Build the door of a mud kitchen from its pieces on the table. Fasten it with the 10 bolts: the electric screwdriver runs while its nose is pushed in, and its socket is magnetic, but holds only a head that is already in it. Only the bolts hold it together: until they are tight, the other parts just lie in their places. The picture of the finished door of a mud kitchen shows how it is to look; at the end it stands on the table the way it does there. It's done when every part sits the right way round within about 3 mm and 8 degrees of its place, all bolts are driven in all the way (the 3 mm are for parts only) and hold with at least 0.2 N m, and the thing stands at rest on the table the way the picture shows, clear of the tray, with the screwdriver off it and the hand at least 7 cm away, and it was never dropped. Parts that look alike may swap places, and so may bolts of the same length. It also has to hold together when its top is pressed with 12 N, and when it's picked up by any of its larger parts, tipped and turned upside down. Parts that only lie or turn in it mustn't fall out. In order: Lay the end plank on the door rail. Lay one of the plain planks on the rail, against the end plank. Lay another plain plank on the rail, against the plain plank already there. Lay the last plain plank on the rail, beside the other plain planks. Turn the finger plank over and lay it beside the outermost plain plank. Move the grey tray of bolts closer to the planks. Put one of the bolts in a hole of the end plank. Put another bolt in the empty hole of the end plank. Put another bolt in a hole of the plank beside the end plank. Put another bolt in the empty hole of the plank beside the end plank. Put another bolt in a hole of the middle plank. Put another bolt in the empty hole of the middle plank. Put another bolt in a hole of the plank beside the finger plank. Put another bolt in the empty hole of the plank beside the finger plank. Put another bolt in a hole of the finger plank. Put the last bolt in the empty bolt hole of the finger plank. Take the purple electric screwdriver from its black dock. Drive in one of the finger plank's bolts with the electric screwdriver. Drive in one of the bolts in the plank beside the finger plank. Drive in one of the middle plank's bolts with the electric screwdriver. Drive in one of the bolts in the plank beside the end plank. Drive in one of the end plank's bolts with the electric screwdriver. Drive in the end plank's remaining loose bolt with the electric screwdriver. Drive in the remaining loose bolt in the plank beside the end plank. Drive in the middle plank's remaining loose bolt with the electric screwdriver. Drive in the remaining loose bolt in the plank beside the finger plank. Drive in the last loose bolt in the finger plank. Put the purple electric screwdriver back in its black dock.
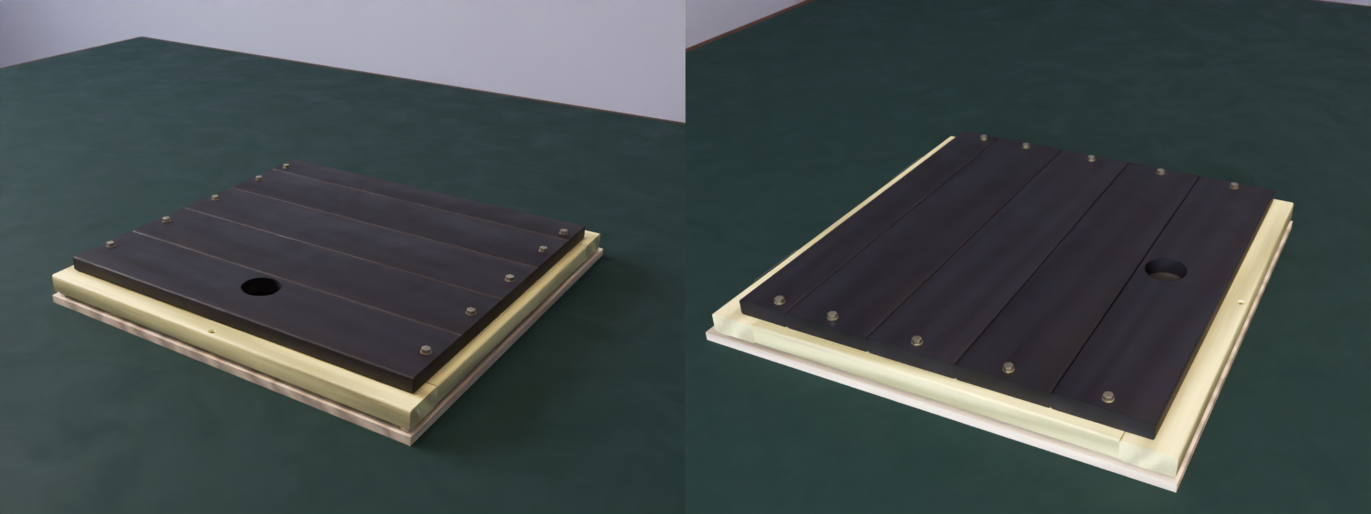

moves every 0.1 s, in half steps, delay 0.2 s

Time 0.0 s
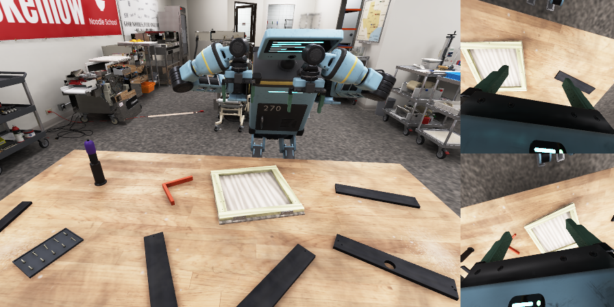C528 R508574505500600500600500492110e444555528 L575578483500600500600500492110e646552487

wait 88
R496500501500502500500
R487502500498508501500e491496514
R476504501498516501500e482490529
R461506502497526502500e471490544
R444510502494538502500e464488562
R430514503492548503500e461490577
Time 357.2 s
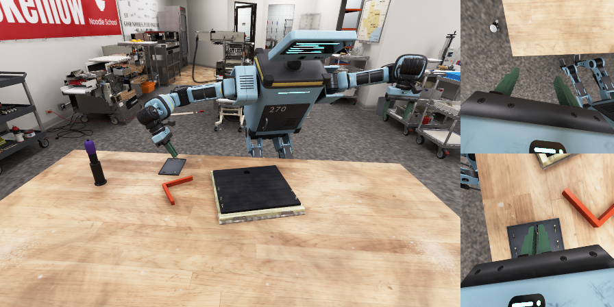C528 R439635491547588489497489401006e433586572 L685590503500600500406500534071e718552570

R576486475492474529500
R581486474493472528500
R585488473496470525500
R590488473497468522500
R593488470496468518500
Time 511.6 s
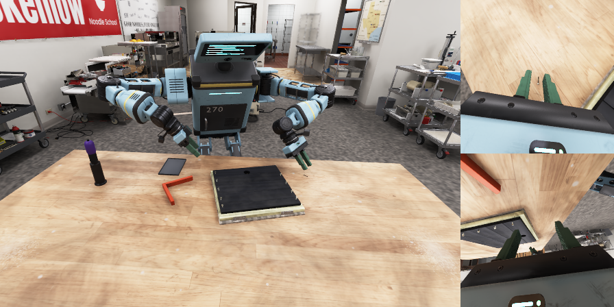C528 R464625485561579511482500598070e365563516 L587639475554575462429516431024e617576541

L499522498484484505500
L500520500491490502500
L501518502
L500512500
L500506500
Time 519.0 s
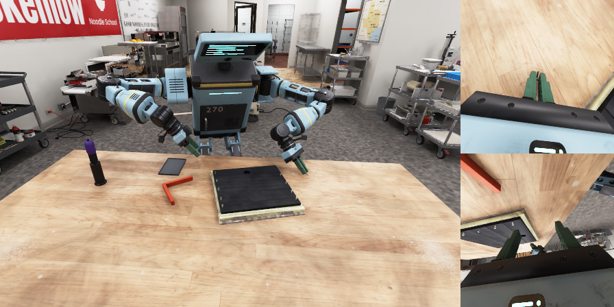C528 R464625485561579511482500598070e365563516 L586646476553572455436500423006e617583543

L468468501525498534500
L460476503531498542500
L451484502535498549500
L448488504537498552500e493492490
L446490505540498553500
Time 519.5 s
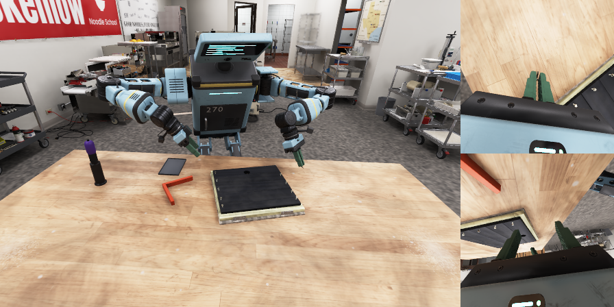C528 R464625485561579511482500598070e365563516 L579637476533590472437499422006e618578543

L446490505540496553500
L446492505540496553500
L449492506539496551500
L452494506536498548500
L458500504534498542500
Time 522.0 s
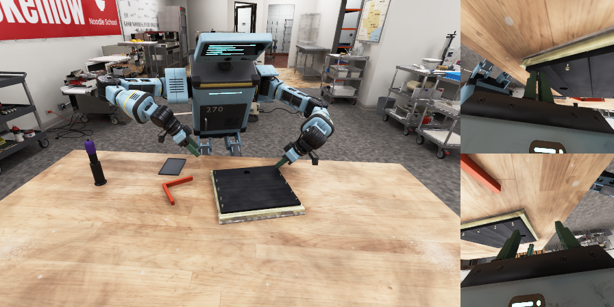C528 R464625485561579511482500598070e365563516 L554639478449579535443500418006e606590532

L500500500
hold
hold
hold
hold
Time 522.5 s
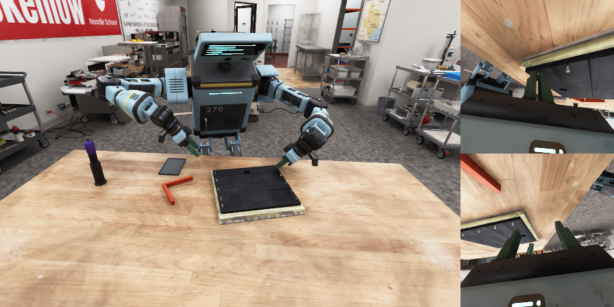C528 R464625485561579511482500598070e365563516 L554640478449579535443500418006e606590532

hold
hold
L498500501
hold
hold
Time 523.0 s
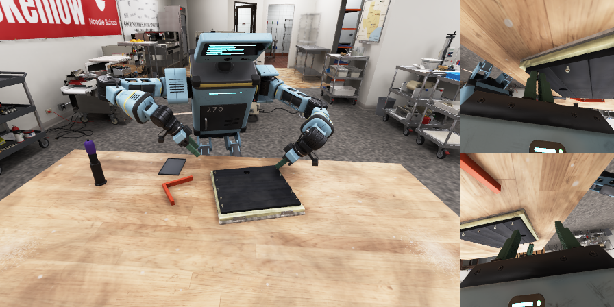C528 R464625485561579511482500598070e365563516 L554640478449579535443500418006e606590532

L500502500
L500506500
L498508501
L498508501
hold
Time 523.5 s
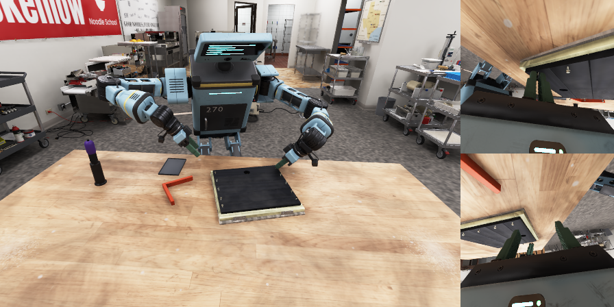C528 R464625485561579511482500598070e365563516 L553640478449579535443500418006e606591532

hold
L500500500
hold
hold
hold
hold
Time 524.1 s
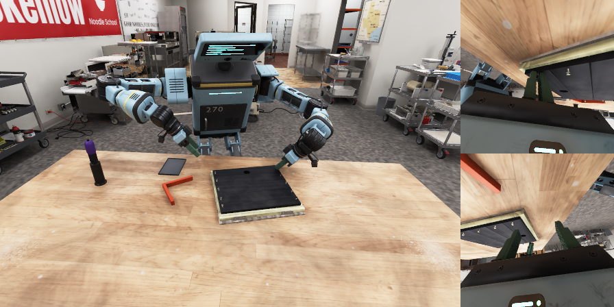C528 R464625485561579511482500598070e365563516 L553641478449579535443500418006e605591532

hold
hold
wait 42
L500500500500500500515
L500500500500500500509
hold
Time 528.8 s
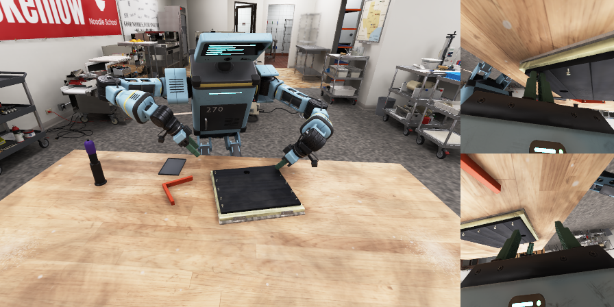C528 R464625485561579511482500598070e365563516 L553641478449579535443500418006e605591532

hold
hold
L500496500
L500490500
L500478497500498500500
L499468496500496500500
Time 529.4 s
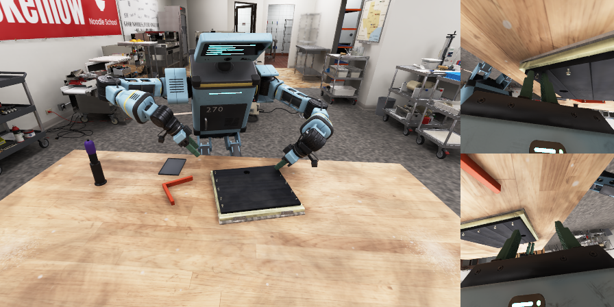C528 R464625485561579511482500598070e365563516 L553641478449579535443500418015e605591532

L496458488499490498500
L492454479499480498540
L485452466497468500540
L480454457496460501540
L476460448495452504529
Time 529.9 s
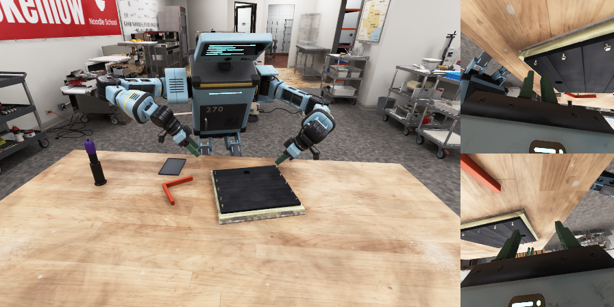C528 R464625485561579511482500598070e365563516 L552632476447579530450500413019e607587532

L474466439496444505500
L475472436497442510500
L475476436498442514500
L477480440499446518500
L478482444500450520500
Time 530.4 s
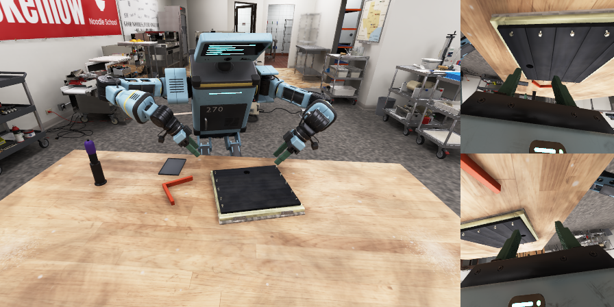C528 R464625485561579511482500598070e365563516 L546621461437578500494496400062e608584533

L481486452500458517500
L485490461499466516500
L490494473500478513500
L495498484499486508500
L497500492
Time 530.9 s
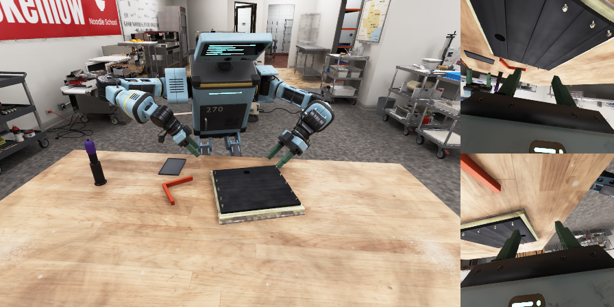C528 R464625485561579511482500598070e365563516 L540617447431567472537499407062e608586534

hold
L500500500500500500500
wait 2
B500498495
B500494483
B499489467
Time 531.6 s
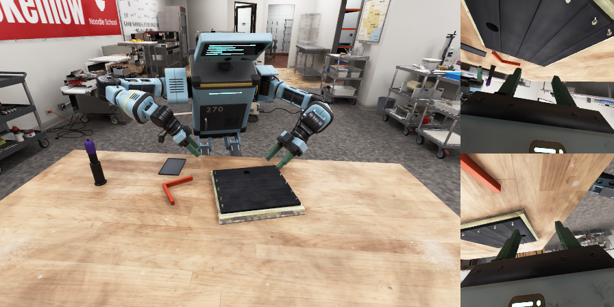C528 R464625485561579511482500598070e365563516 L540617445431564467543500410062e608586534

B498484452
B497480441
B497478434
B497477432
B497478434
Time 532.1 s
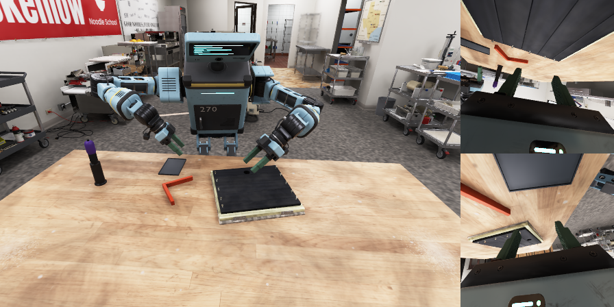C528 R442625489561579503496500600070e348563533 L511617439427564477530500405062e591586517

B498481442
B498485453
B499489467
B499495484
B500497491
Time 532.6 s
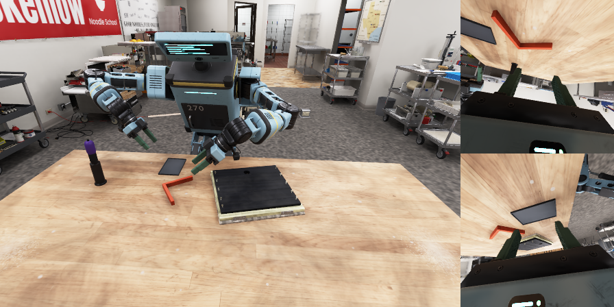C528 R406625502561579488519500598070e325563566 L462617437424564494507500400062e559586495

B502494482
B504489465
B505484450
B506480439
B506478433
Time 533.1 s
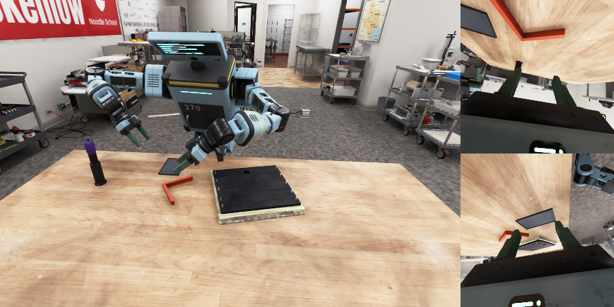C528 R395625507559579484527500596070e319563578 L446617438423564501499500400062e546586489

B506477432
B506478435
B505481443
B504486455
B503491470
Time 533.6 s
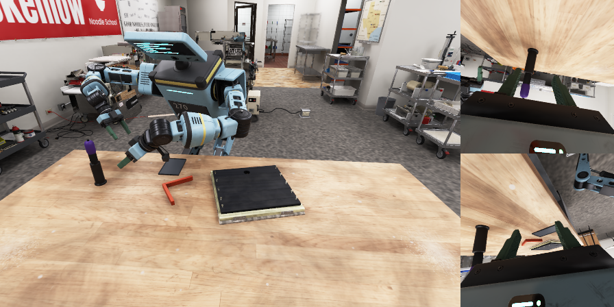C528 R362625528554579470549500587070e306563615 L394617449426564519475500403062e504586473

B501496487
hold
hold
hold
hold
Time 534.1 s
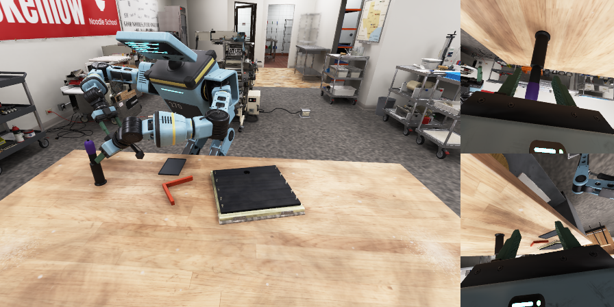C528 R350625538551579465557500582070e303563630 L375617456428564526466500406062e487586470

hold
hold
hold
hold
hold
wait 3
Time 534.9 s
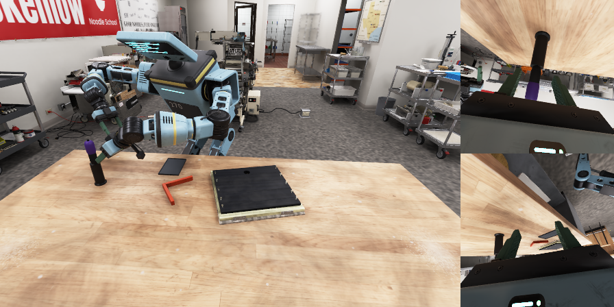C528 R351625538551579465557500582070e303563630 L375617456428564526466500406062e487586470

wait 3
L497502500
L490504503
L480510507500500500497
L468514511500500500507
L458516514500500500490
L452518516
L453516518
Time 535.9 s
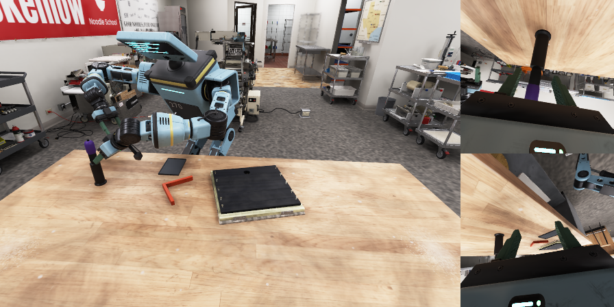C528 R351625538551579465557500582070e303563630 L371619458428564526466500406062e483587470

L460512513500498500494
L469506508
L480502507
L491502504
hold
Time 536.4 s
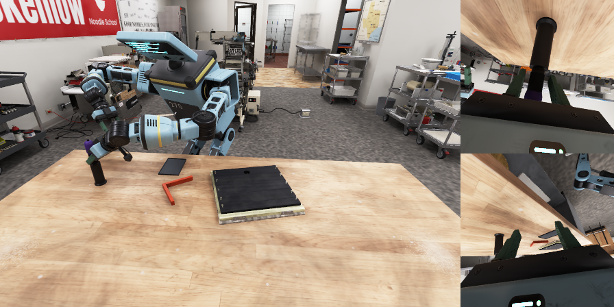C528 R351625538551579465557500582070e303563630 L360622461428564526466500406046e473589472

L498500501
hold
hold
L500500500498502501460
L500500500500502500460
L500500500500500500460
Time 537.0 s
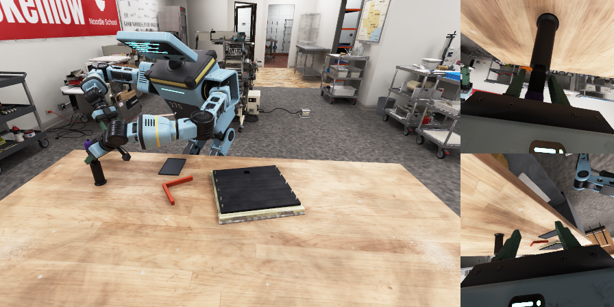C528 R351625538551579465557500582070e303563630 L359622462428564526466500406046e472589472

L500500500500500500470
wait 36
L500496500
L500492500
L500478500
L500464500
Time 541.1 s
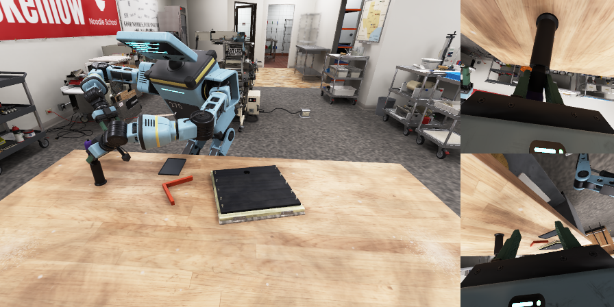C528 R351625538551579465557500582070e303563630 L359622462428564526466500406030e471589472

L500448500
L500438500
L500428500
L501424502
L505424504
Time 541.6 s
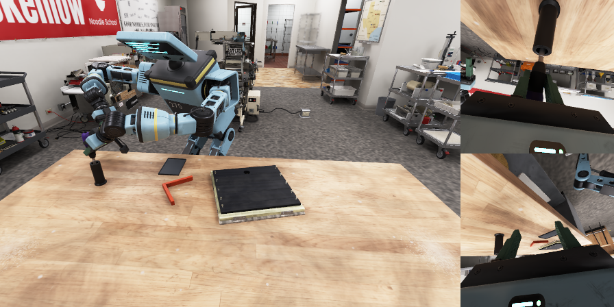C528 R351625538551579465557500582070e303563630 L359612462428564526466500406030e471583471

L512428503500498500500
L528438501
L546450501500498500500
L567466502500496500500
L584476505500494500500
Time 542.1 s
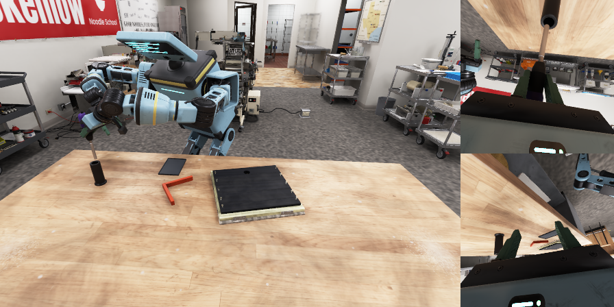C528 R351625538551579465557500582070e303563630 L362593462428564525467500406029e474574470

L595486503501494502500
L602494503501496502500
L606502505500496500500
L608504506500494500500
L606506508502494499500
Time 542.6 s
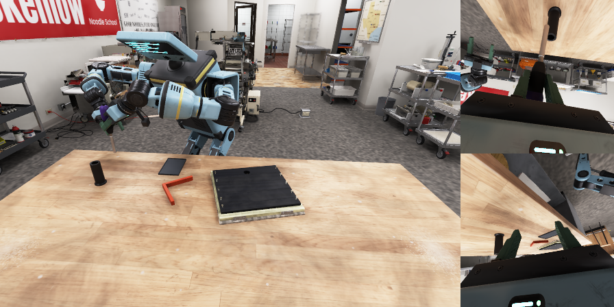C528 R351625538551579465557500582070e303563630 L384587463426564522472500404029e497573469

L606508508502494499500
L608514506500494500500
L608516504500494500500
L605516503500494500500
L605518503500494500500
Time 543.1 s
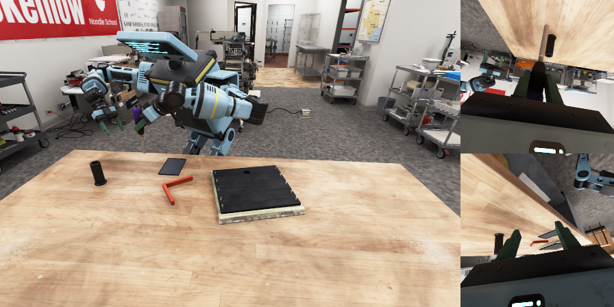C528 R351625538551579465557500582070e303563630 L413589465425564517478499402029e526574477

L605522503502496499500
L602524503502496499500
L602528503500494500500
L604530504500494500500
L602532506500494500500e558486584
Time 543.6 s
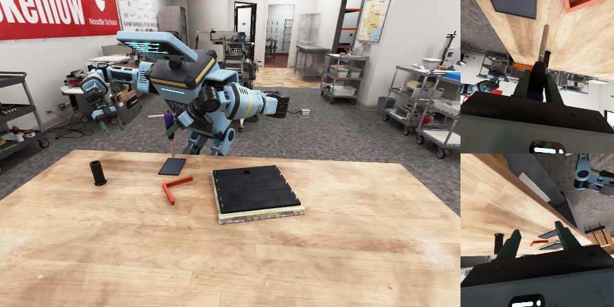C528 R351625538551579465557500582070e303563630 L442595466424564513483500401029e550573495

L599532505500494500500
L592532506500494500500
L582534506502496499500
L565530503502496499500e521498547
L550524500
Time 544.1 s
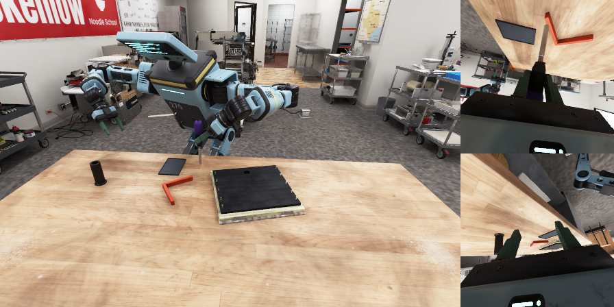C528 R351625538551579465557500582070e303564630 L469603467423564508489499401029e565569518

L532516499500498500500
L517512502
L506504501
hold
L500500500
